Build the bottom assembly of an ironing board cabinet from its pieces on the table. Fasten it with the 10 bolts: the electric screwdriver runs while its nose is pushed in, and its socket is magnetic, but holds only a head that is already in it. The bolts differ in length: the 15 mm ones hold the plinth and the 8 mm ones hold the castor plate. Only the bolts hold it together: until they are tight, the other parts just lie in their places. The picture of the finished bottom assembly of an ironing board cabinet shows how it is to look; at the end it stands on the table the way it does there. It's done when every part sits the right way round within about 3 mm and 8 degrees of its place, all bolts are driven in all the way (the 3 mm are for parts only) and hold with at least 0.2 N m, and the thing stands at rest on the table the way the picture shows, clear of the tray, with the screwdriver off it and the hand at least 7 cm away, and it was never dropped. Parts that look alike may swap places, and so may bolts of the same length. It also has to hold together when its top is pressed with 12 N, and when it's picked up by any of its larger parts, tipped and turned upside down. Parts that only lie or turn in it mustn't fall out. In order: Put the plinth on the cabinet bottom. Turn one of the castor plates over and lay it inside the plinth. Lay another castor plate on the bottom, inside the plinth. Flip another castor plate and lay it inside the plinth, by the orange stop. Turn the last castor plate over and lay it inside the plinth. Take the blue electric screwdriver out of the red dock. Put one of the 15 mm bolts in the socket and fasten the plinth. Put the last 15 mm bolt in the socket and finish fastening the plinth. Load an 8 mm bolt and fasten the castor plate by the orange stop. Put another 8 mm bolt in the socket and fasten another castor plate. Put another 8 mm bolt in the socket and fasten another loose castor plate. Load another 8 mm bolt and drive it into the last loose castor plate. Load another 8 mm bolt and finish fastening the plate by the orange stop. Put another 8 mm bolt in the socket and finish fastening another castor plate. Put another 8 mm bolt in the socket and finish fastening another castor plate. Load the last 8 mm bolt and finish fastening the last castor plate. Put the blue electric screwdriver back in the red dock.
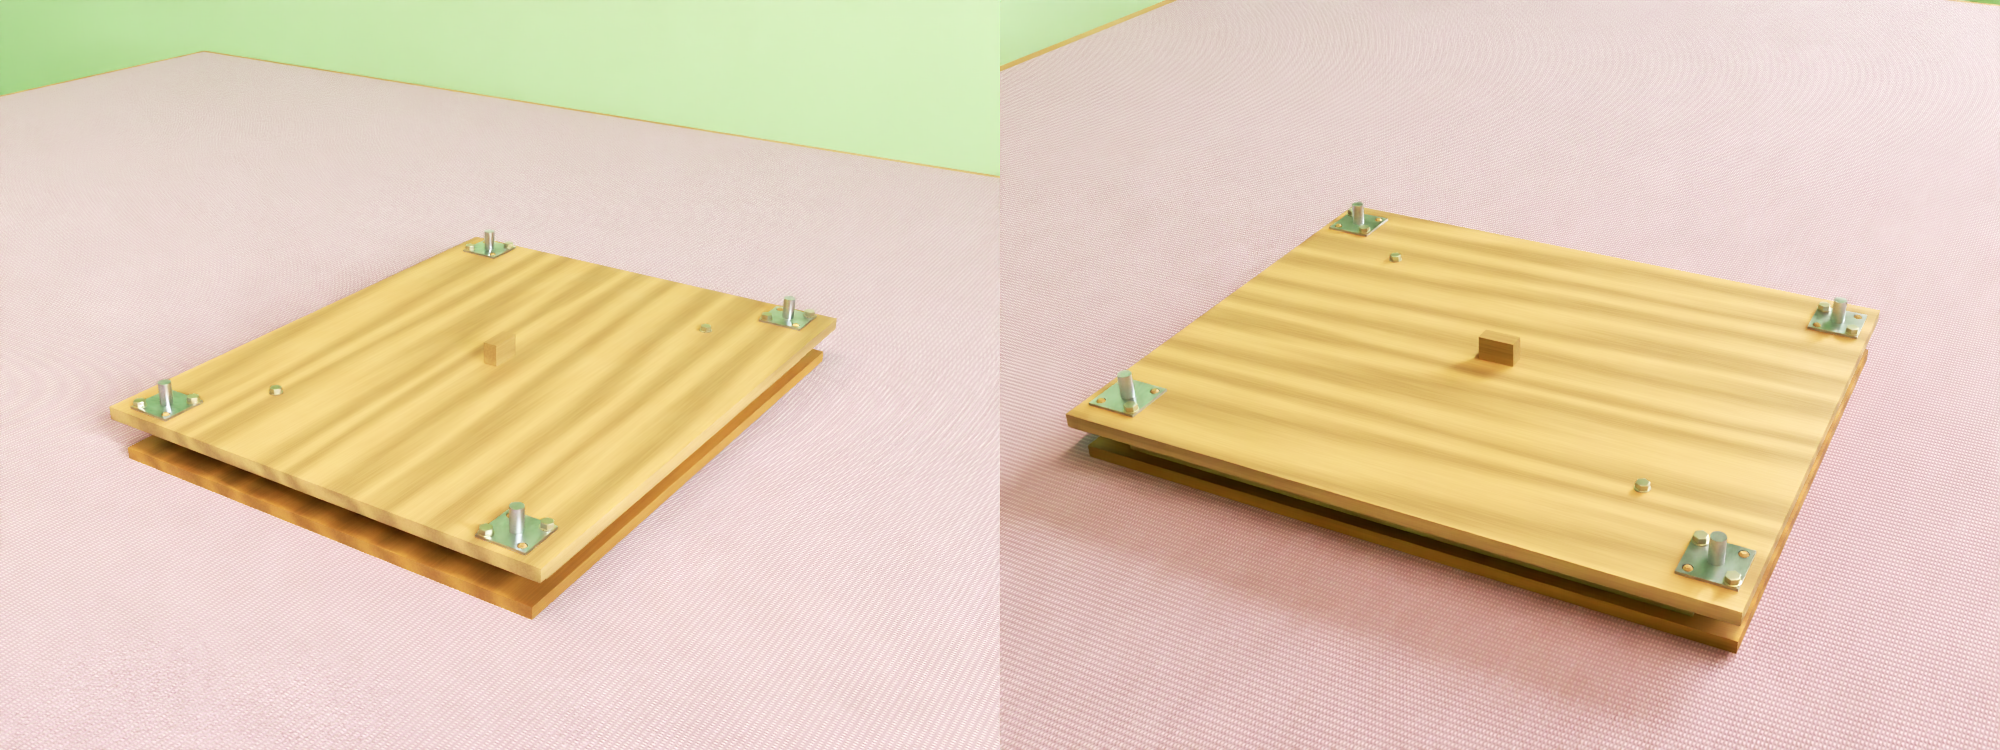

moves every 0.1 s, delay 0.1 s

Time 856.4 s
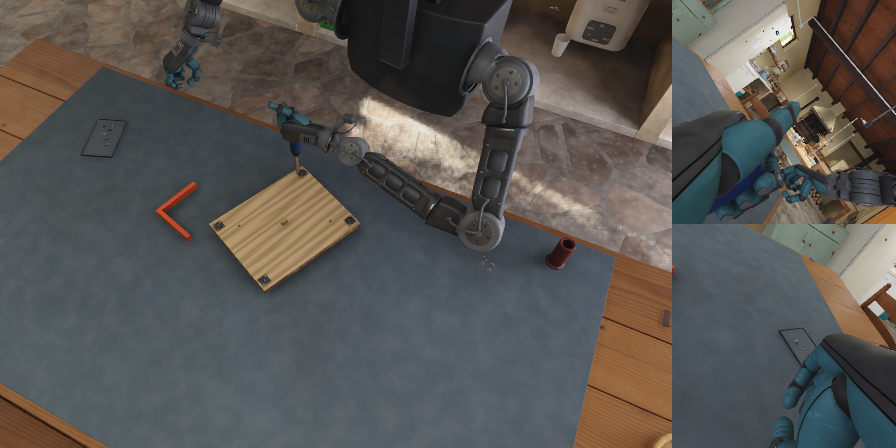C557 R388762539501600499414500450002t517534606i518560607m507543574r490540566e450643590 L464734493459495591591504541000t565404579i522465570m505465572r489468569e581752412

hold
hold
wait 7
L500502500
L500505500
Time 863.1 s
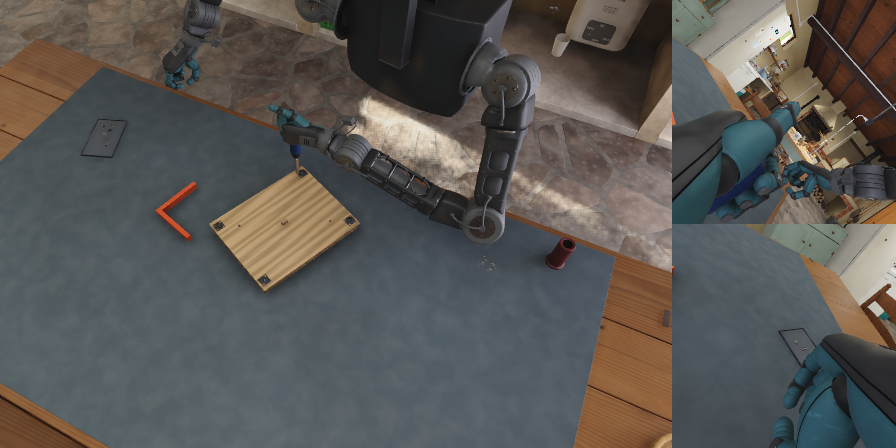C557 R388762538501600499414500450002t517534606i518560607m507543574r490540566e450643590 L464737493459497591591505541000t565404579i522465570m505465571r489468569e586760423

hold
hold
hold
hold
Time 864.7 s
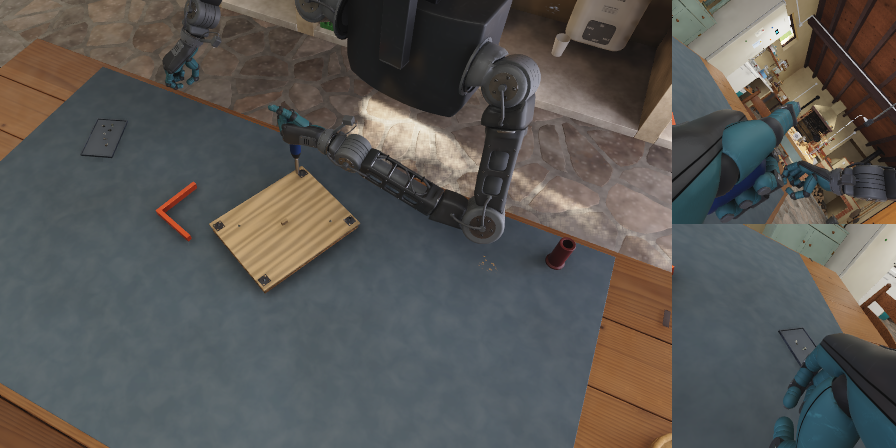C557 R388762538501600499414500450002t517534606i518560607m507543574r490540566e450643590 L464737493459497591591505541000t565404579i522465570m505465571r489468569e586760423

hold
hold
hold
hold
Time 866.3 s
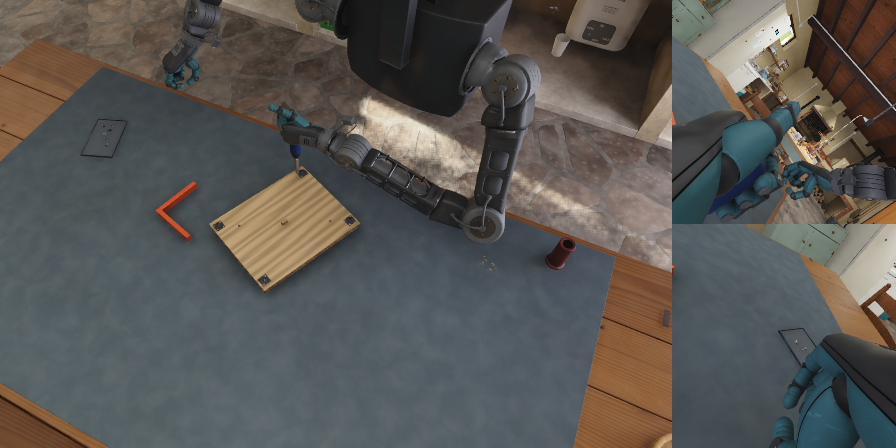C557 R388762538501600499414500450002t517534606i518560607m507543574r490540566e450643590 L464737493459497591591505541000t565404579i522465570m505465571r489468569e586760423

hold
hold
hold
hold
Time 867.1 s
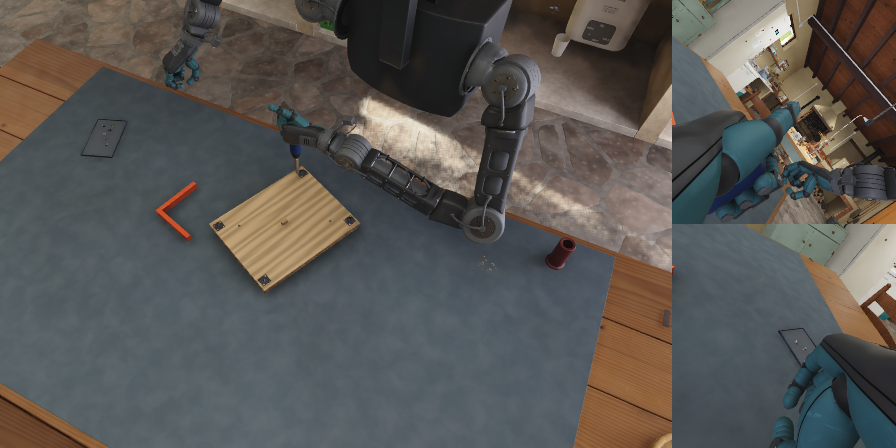C557 R388762538501600499414500450002t517534606i518560607m507543574r490540566e450643590 L464737493459497591591505541000t565404579i522465570m505465571r489468569e586760423

hold
hold
hold
hold
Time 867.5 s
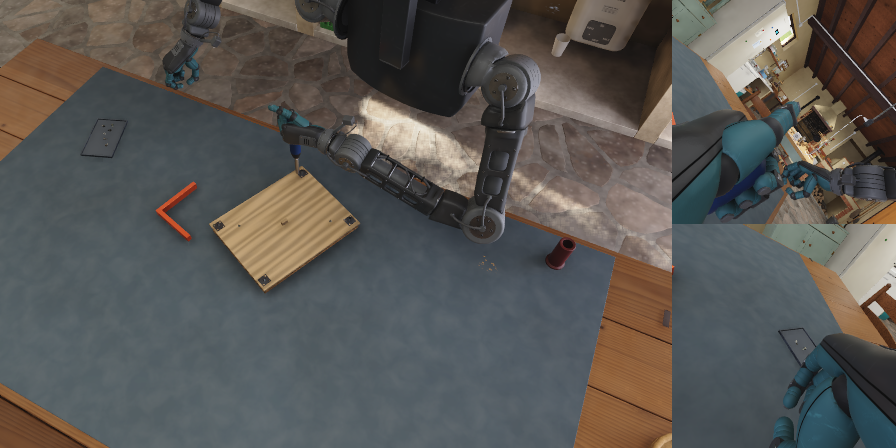C557 R388762538501600499414500450002t517534606i518560607m507543574r490540566e450643590 L464737493459497591591505541000t565404579i522465570m505465571r489468569e586760423

hold
hold
hold
hold
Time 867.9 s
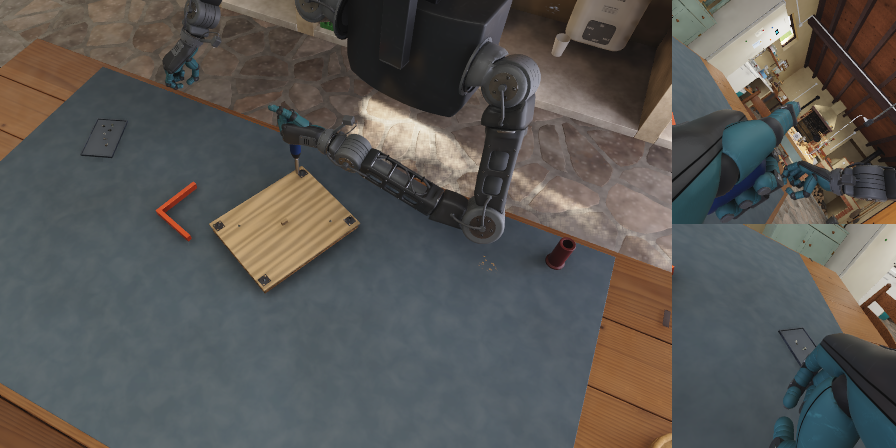C557 R388762538501600499414500450002t517534606i518560607m507543574r490540566e450643590 L464737493459497591591505541000t565404579i522465570m505465571r489468569e586760423

hold
hold
hold
hold
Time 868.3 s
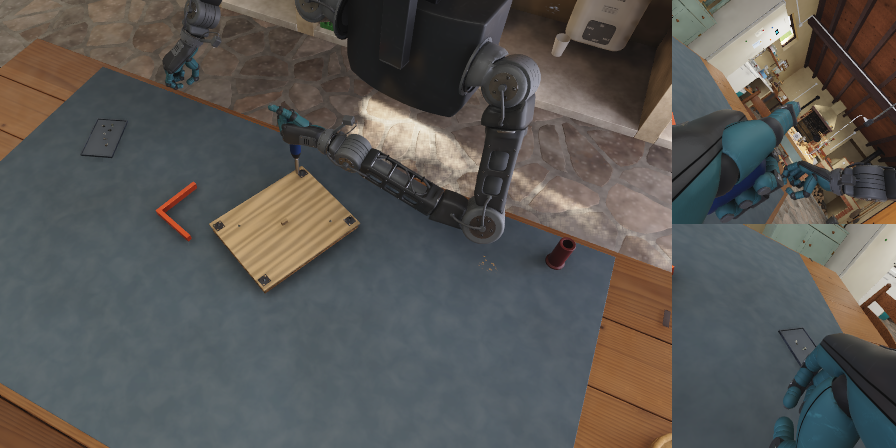C557 R388762538501600499414500450002t517534606i518560607m507543574r490540566e450643590 L464737493459497591591505541000t565404579i522465570m505465571r489468569e586760423

hold
hold
hold
hold
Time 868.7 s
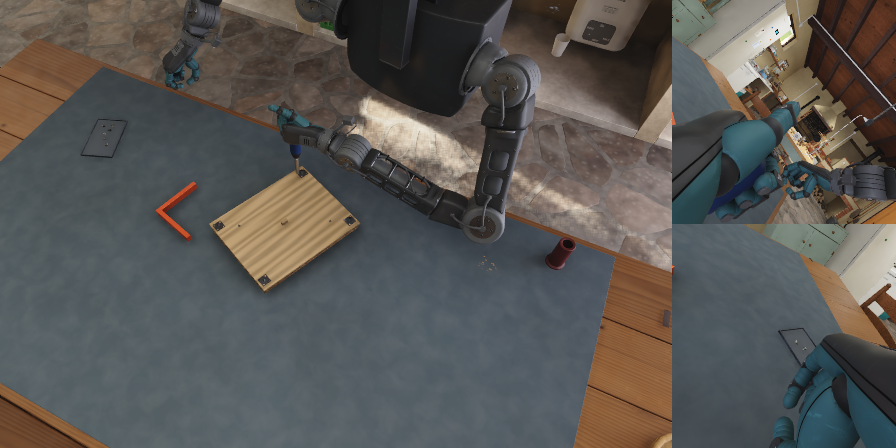C557 R388762538501600499414500450002t517534606i518560607m507543574r490540566e450643590 L464737493459497591591505541000t565404579i522465570m505465571r489468569e586760423

hold
hold
hold
hold
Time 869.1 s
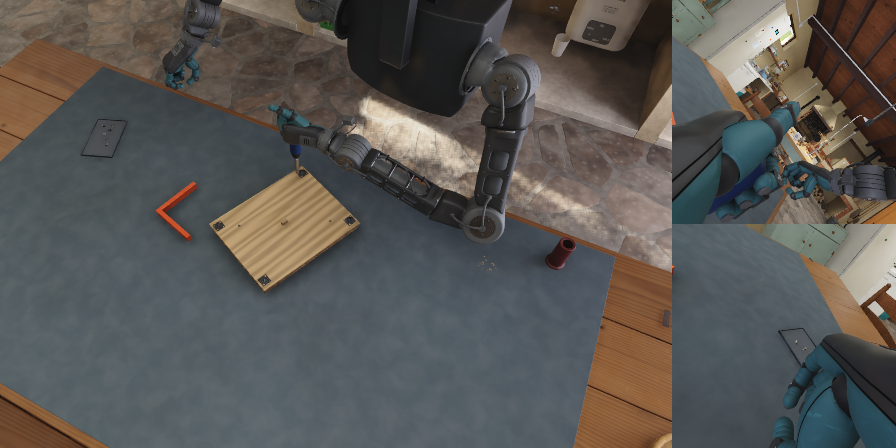C557 R388762538501600499414500450002t517534606i518560607m507543574r490540566e450643590 L464737493459497591591505541000t565404579i522465570m505465571r489468569e586760423

hold
hold
hold
hold
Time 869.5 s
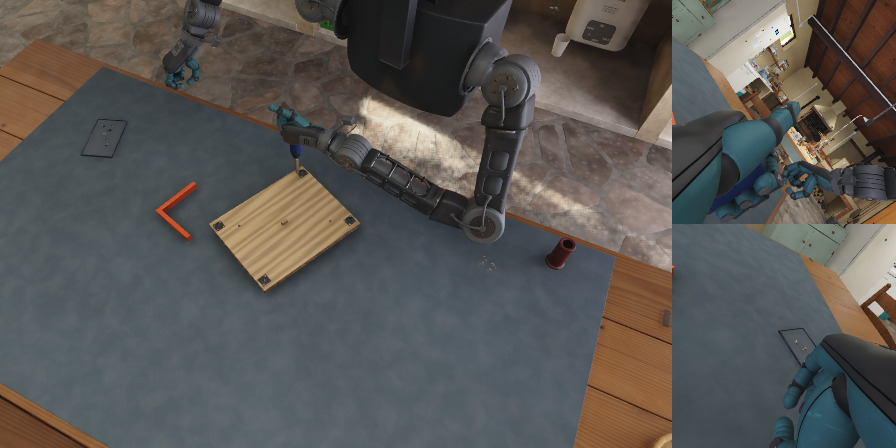C557 R388762538501600499414500450002t517534606i518560607m507543574r490540566e450643590 L464737493459497591591505541000t565404579i522465570m505465571r489468569e586760423

hold
hold
hold
hold
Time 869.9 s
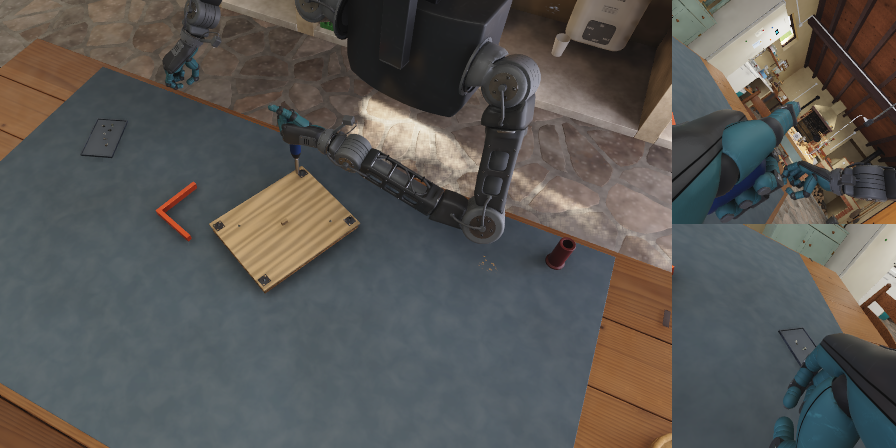C557 R388762538501600499414500450002t517534606i518560607m507543574r490540566e450643590 L464737493459497591591505541000t565404579i522465570m505465571r489468569e586760423

hold
hold
hold
hold
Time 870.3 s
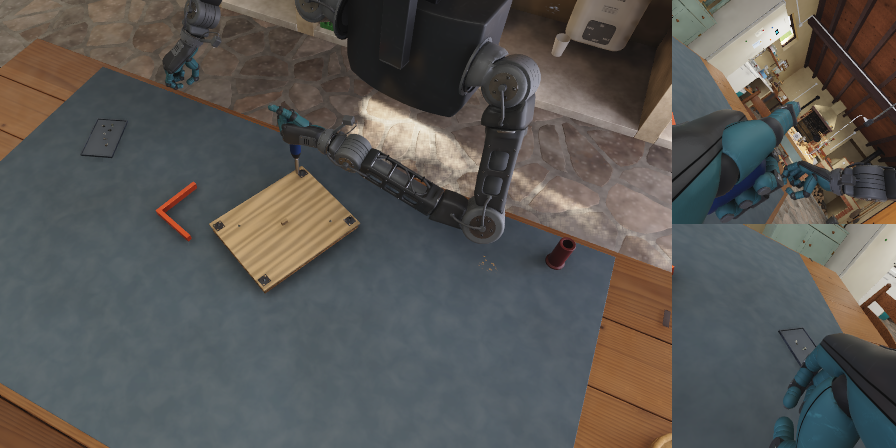C557 R388762538501600499414500450002t517534606i518560607m507543574r490540566e450643590 L464737493459497591591505541000t565404579i522465570m505465571r489468569e586760423

hold
hold
hold
hold
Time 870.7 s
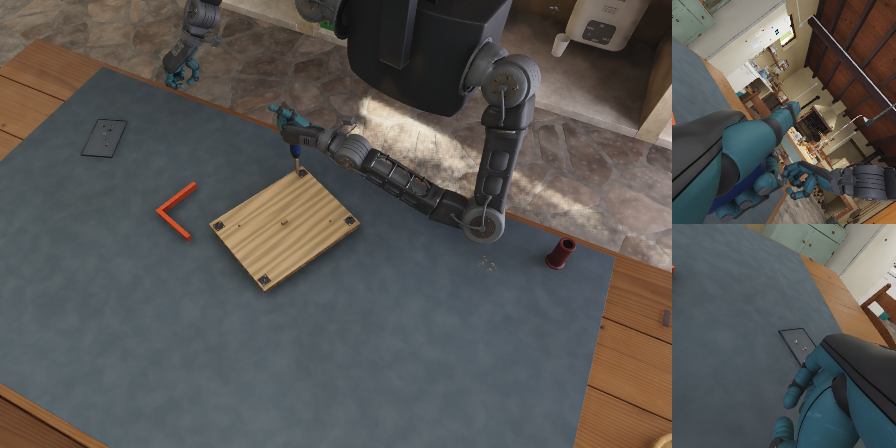C557 R388762538501600499414500450002t517534606i518560607m507543574r490540566e450643590 L464737493459497591591505541000t565404579i522465570m505465571r489468569e586760423

hold
hold
hold
hold
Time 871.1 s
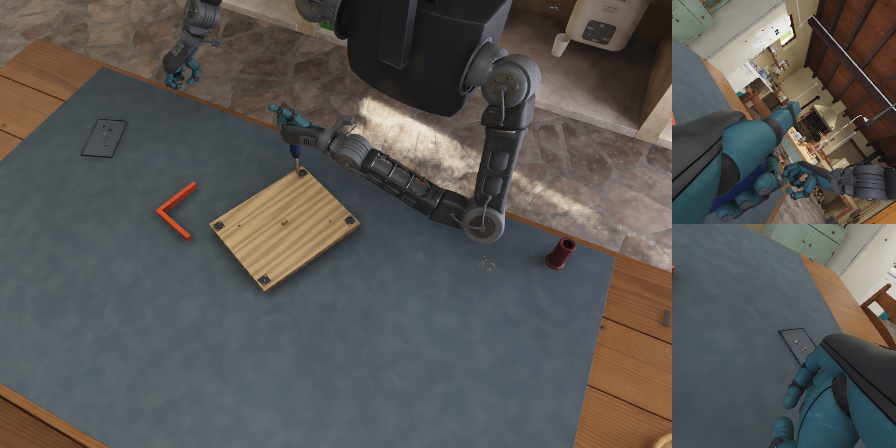C557 R388762538501600499414500450002t517534606i518560607m507543574r490540566e450643590 L464737493459497591591505541000t565404579i522465570m505465571r489468569e586760423

hold
hold
hold
hold
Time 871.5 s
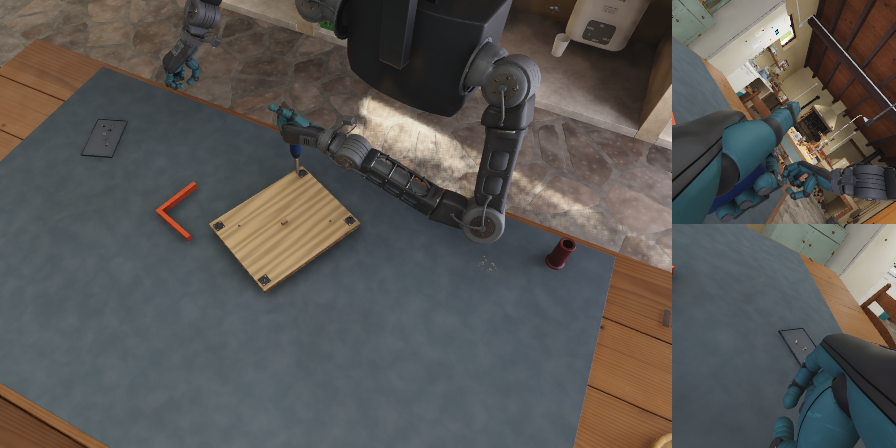C557 R388762538501600499414500450002t517534606i518560607m507543574r490540566e450643590 L464737493459497591591505541000t565404579i522465570m505465571r489468569e586760423

hold
hold
hold
hold
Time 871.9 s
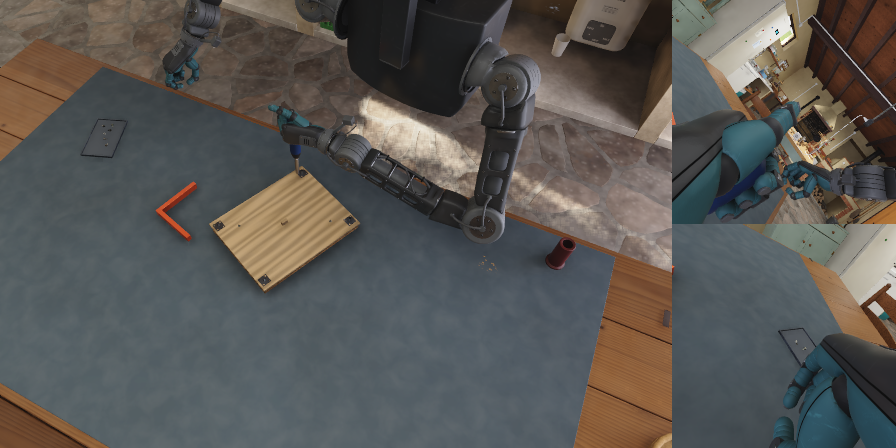C557 R388762538501600499414500450002t517534606i518560607m507543574r490540566e450643590 L464737493459497591591505541000t565404579i522465570m505465571r489468569e586760423

hold
hold
hold
hold
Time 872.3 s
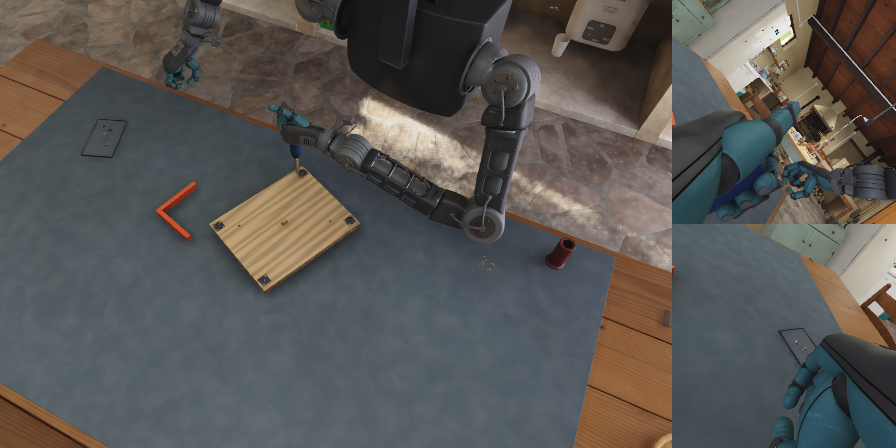C557 R388762538501600499414500450002t517534606i518560607m507543574r490540566e450643590 L464737493459497591591505541000t565404579i522465570m505465571r489468569e586760423

hold
hold
hold
R497502500500501500500 L500504500
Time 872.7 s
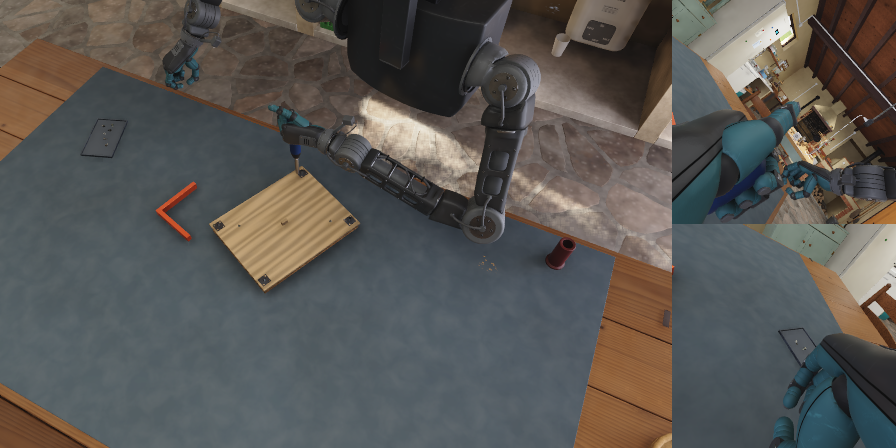C557 R388762538501600499414500450002t517534606i518560607m507543574r490540566e450643590 L464737493459497591591505541000t565404579i522465570m505465571r489468569e586760423

R489507498501503502500 L501502500
R479513496502506503500e480514496 L501498500
R469519493503509503500 L500493499
R461523491503512503500 L499488498
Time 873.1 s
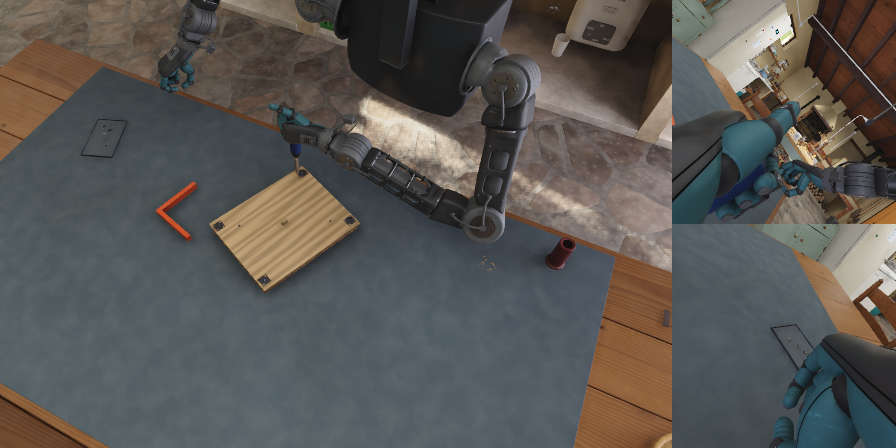C557 R381765538498600501411499455002t517534606i518560607m507543574r490540566e446647589 L465736493459497591591505541000t565404579i522465570m505465571r489468569e586760423

R456524490504513503500 L496479494
R454523491505512501500 L491474486501500500500
R452523491505509498500 L483470475
R451522490504505496500 L478468468501499500500
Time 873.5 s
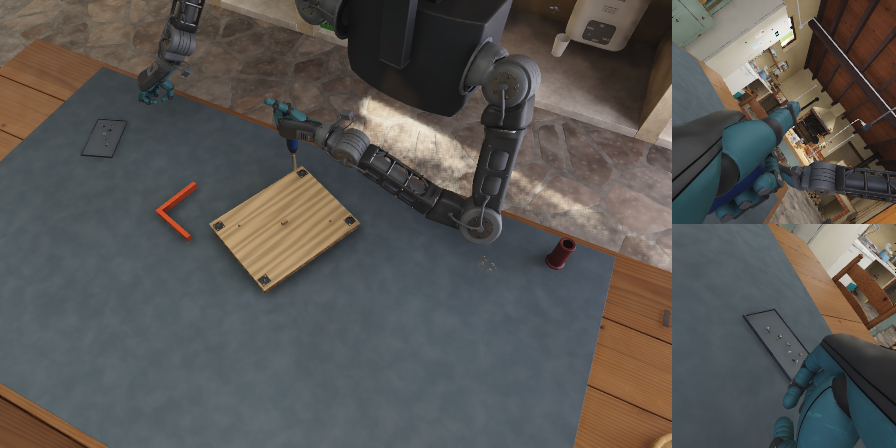C557 R363775534498600508404500471002t517534606i518560607m507543574r490540566e431657582 L462727489459494591591504541000t565404579i522465570m505465571r489468569e584759422

R452520491503500495500 L477466464
R455517494501496495500 L480469467500498500500
R460513496498492497500 L485475472
R464509498495490499500 L489481479e491482483
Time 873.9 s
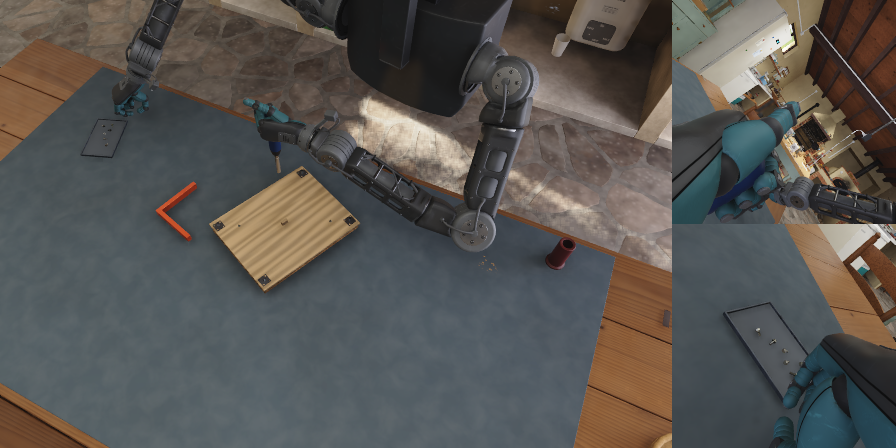C557 R344783531505599511405508470002t517534606i518560607m507543574r490540566e420670574 L453714476457493590590504543000t565404579i522465570m505465571r489468569e575751411

R466507499494490501500 L491484482500499499500e493484485
R464508499493489504500 L493486486499498499500
R465510499493488506500 L495490490
R474508501495491505500 L497494495
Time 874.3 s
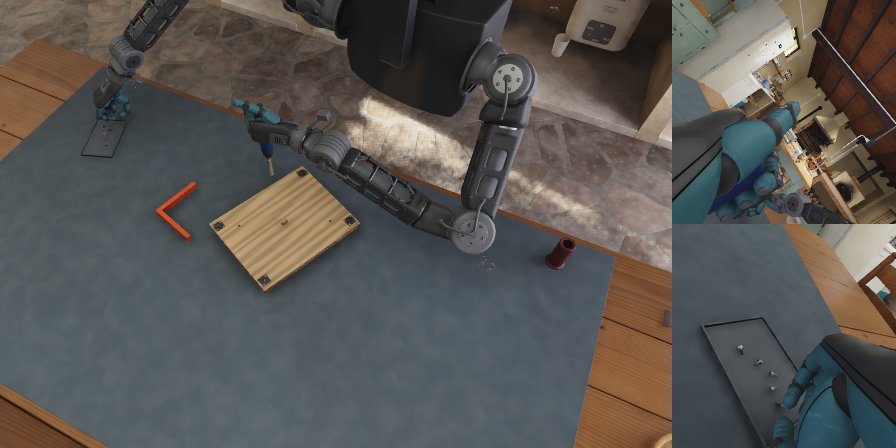C557 R330787531502600502411503455002t517534606i518560607m507543574r490540566e419688576 L449708469456494589589503545000t565404579i522465570m505465571r489468569e572745405

R484505501496495504500
hold
hold
hold
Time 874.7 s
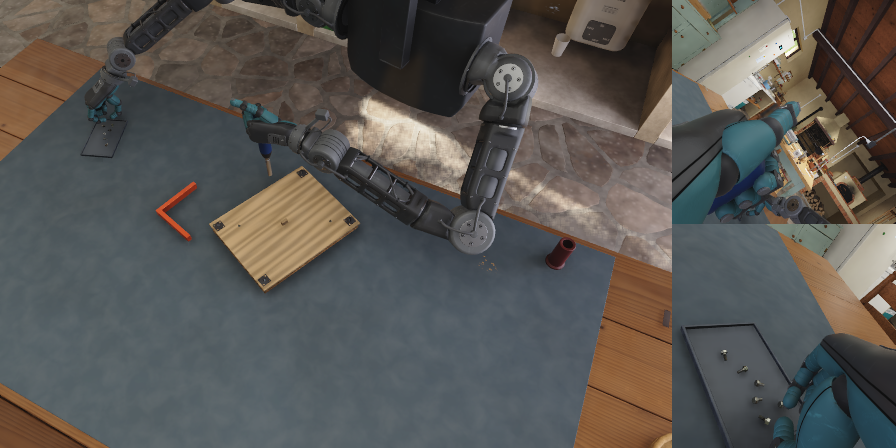C557 R324789531498600497414497450002t517534606i518560607m507543574r490540566e419701575 L449707468455494589589503545000t565404579i522465570m505465571r489468569e571743405

hold
hold
L500500500
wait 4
R499500500
hold
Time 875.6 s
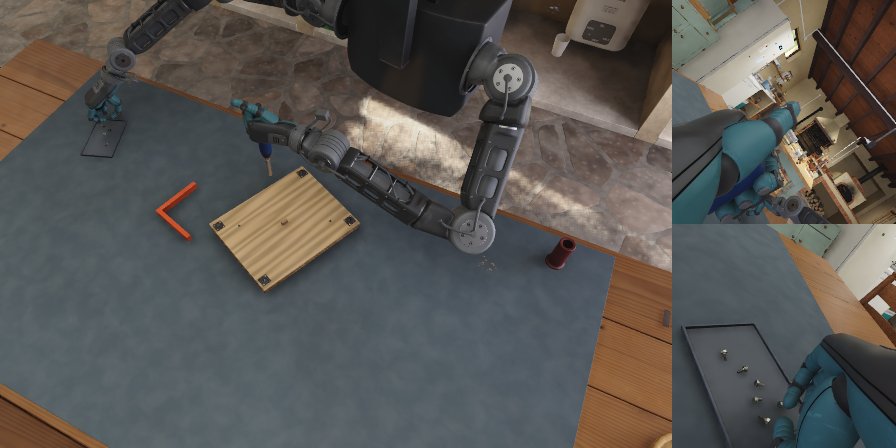C557 R324789531497600498414496450002t517534606i518560607m507543574r490540566e419700576 L449707468455494589589503545000t565404579i522465570m505465571r489468569e571744405

hold
R500500500
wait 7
R500501499500499500500
R503504495500498500500
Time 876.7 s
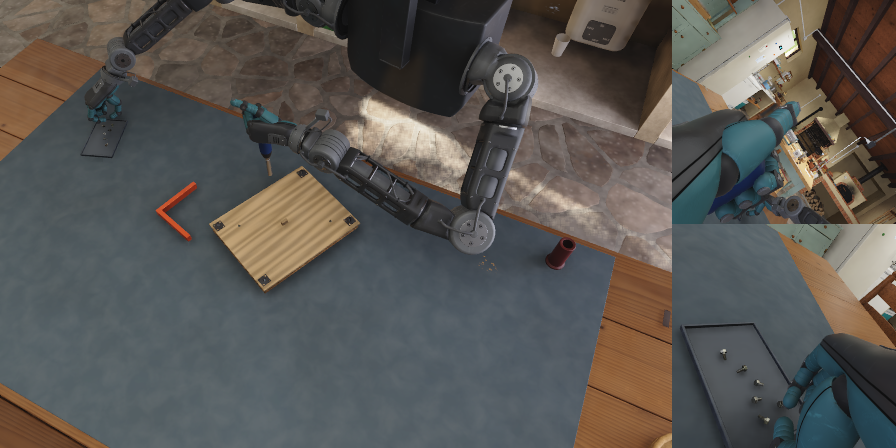C557 R324789531497600498414496450002t517534606i518560607m507543574r490540566e419701576 L449707468455494589589503545000t565404579i522465570m505465571r489468569e571744405

R505508492500498500500
R504510493
R502509496500499501500
R501505499
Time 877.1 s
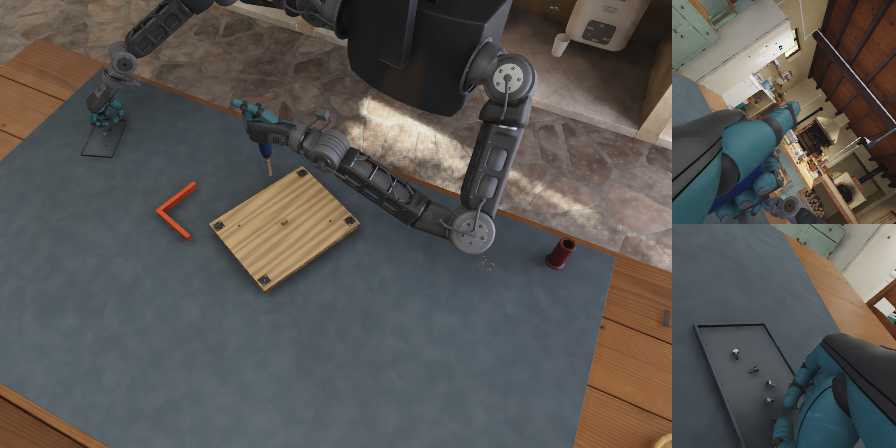C557 R325791528497600497415496448002t517534606i518560607m507543574r490540566e420703575 L449707468455494589589503545000t565404579i522465570m505465571r489468569e571744405

hold
R500500500
hold
hold
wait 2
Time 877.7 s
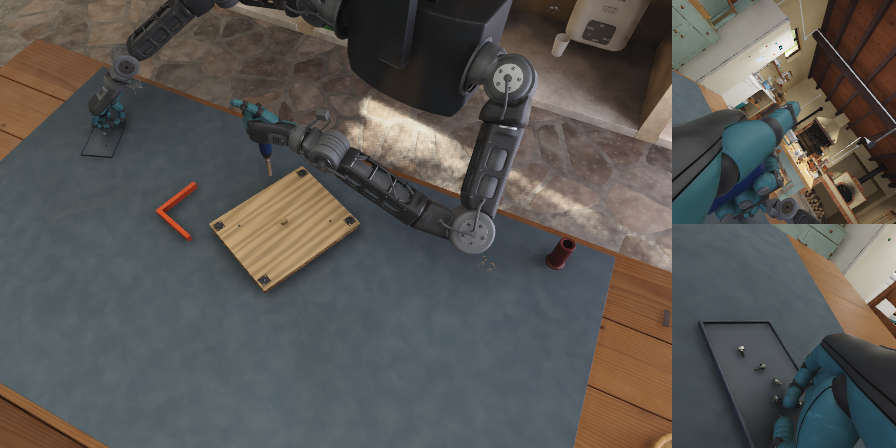C557 R325793528496600498415496447002t517534606i518560607m507543574r490540566e420704575 L449707468455494589589503545000t565404579i522465570m505465571r489468569e571744405

R499501500
hold
R500501500
R500501500
hold
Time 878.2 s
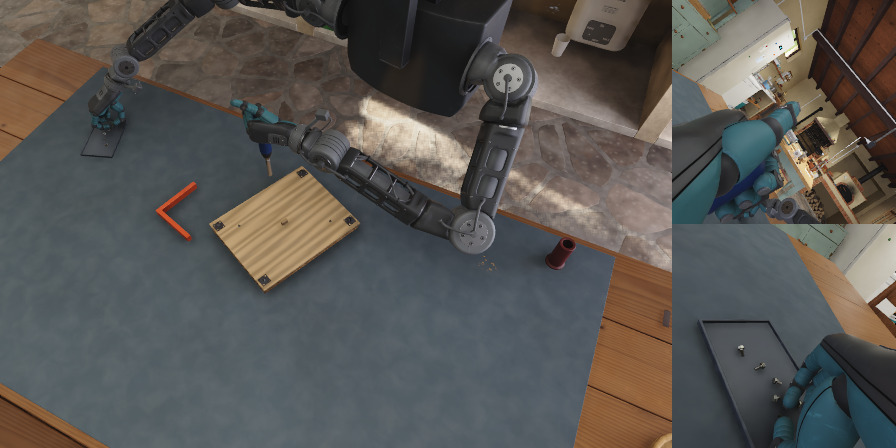C557 R325793528496600498415496447002t517534606i518560607m507543574r490540566e420705575 L449707468455494589589503545000t565404579i522465570m505465571r489468569e571744405

hold
R500500499
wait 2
Re503508502
R500500500
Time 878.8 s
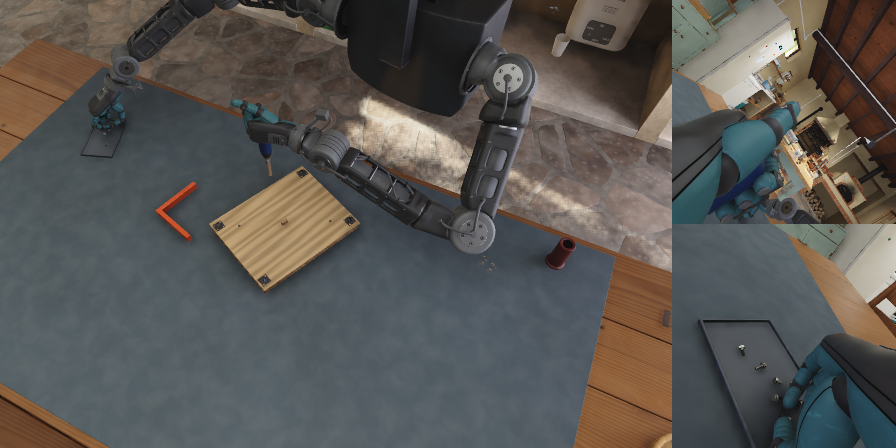C557 R325793528496600498415496447002t517534606i518560607m507543574r490540566e420705575 L449707468455494589589503545000t565404579i522465570m505465571r489468569e571744405

hold
hold
hold
R500500500
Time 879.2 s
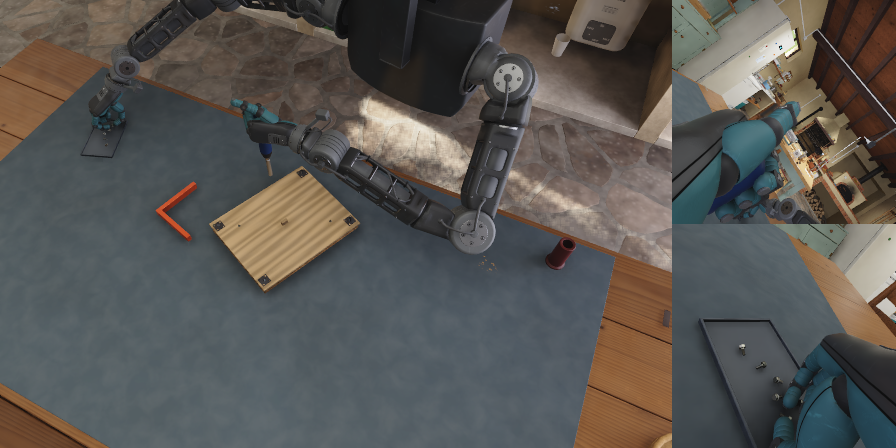C557 R325793528496600498415496447002t517534606i518560607m507543574r490540566e421707575 L449707468455494589589503545000t565404579i522465570m505465571r489468569e571744405

R501501500
R501501501
R501501501
hold
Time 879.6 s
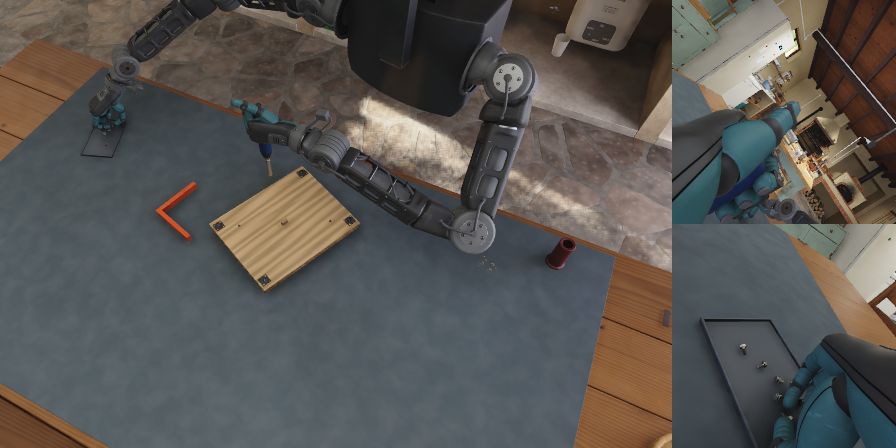C557 R325794528496600497415496447002t517534606i518560607m507543574r490540566e421707576 L449707468455494589589503545000t565404579i522465570m505465571r489468569e571744405

R501501500t500499500
Rt500504500i500496500
hold
Ri500496500
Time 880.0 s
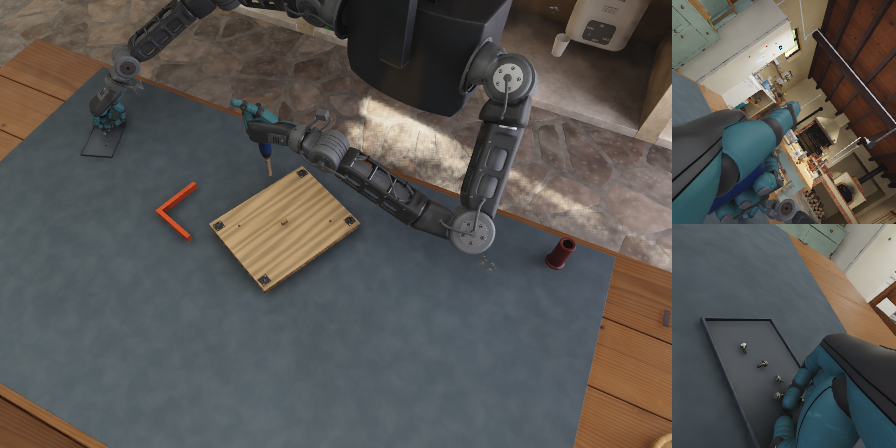C557 R326794528497600498415496447000t517536606i518558608m507543574r490540566e421706576 L449707468455494589589503545000t565404579i522465570m505465571r489468569e571744405

Rt500502500i500496500
R499501500500500500500i500496500
Rt500498500i501496500
Rt500499500i500498500
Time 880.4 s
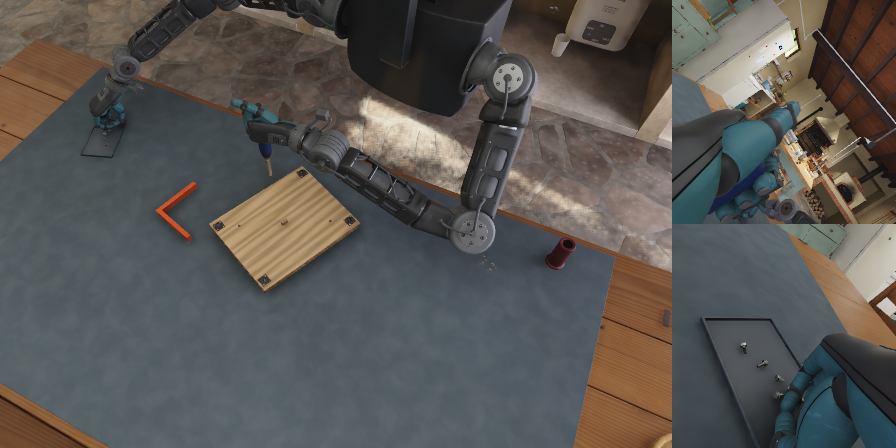C557 R325794528497600498415496447000t518539606i519553607m507543574r490540566e421706576 L449707468455494589589503545000t565404579i522465570m505465571r489468569e571744405

R501501500t500502499i500498499m500500498r500500498
Rm500500497r500500497
Rm500500497
Ri500498499m500500497r500500497
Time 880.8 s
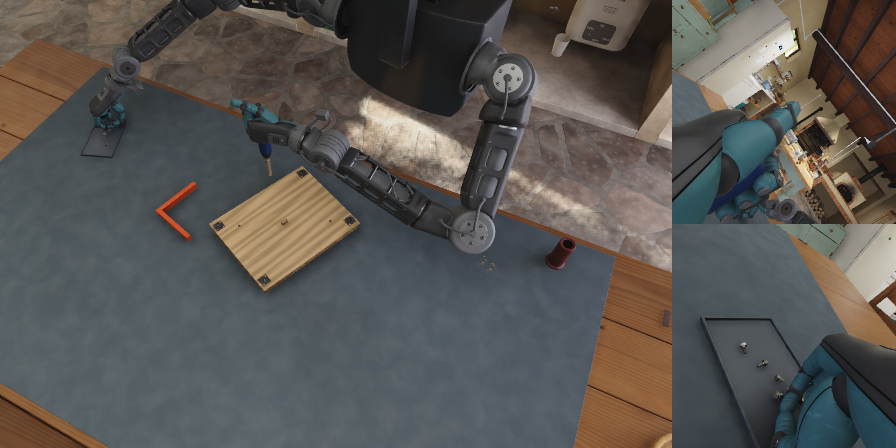C557 R326794528497600498415496447000t517539606i519552607m507543571r490540564e421707576 L449707468455494589589503545000t565404579i522465570m505465571r489468569e571744405

Rm500500497
Rr500501498
Rr500501498
Rm500500499
Rr500501499
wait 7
R500500500
R500497500
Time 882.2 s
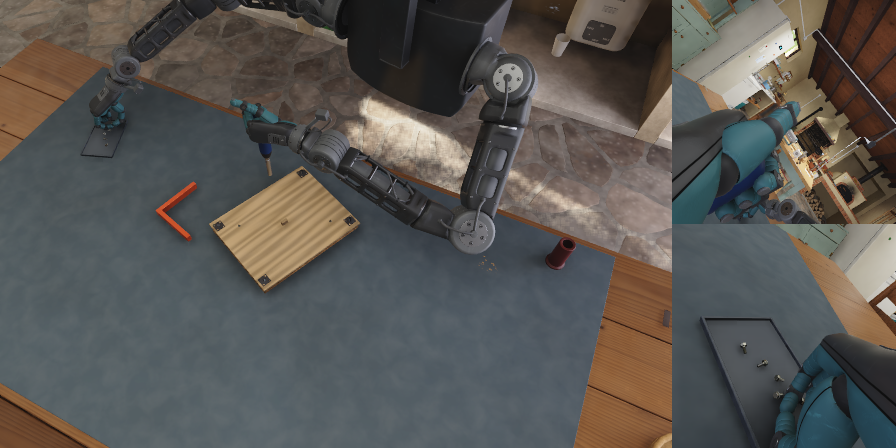C557 R326794528497600498415496447000t517539606i519552607m507543567r490542560e421707576 L449707468455494589589503545000t565404579i522465570m505465571r489468569e571744405

R500494500
R500490500
R499488500
R500487499
